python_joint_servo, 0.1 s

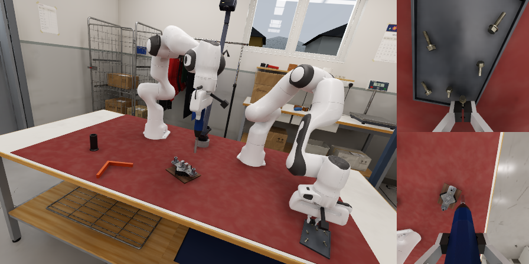R joints 40 15 6 94 -2 71 -43, 508 97 362, 0 0 -100, 100 0 0, 34. L joints -51 32 17 128 -24 23 -196, 512 631 25, -1 0 -100, -3 -100 0, 3. Camera 1262 304 576, -90 -25 -35, -31 94 13
right.servo_j([0.703, 0.270, 0.105, 1.634, -0.032, 1.248, -0.755])
right.gripper.move(0.034)
left.servo_j([-0.884, 0.561, 0.293, 2.242, -0.424, 0.393, -3.412])
left.gripper.move(0.003)

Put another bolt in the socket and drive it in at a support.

right.servo_j([0.703, 0.269, 0.105, 1.631, -0.032, 1.250, -0.754])
right.gripper.move(0.024)
left.servo_j([-0.917, 0.502, 0.333, 2.262, -0.393, 0.433, -3.437])
left.gripper.move(0.000)
